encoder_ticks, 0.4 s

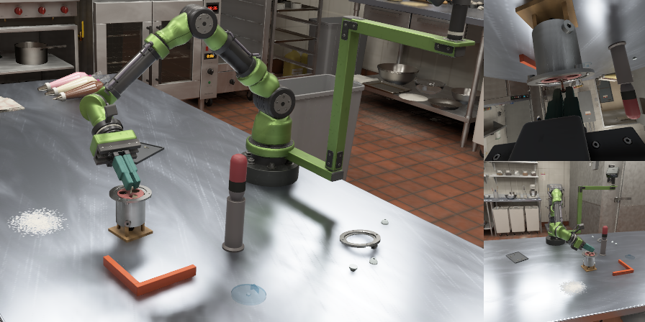R joints 8 43 0 90 37 87 25, 479 125 123, 2 85 -52, -100 3 0, 6. Camera 1037 1230 657, -57 -74 -36, -81 59 6
2136,2533,2054,3068,2467,3040,2329,6

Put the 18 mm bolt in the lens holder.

2173,2567,2083,3062,2481,3084,2275,0
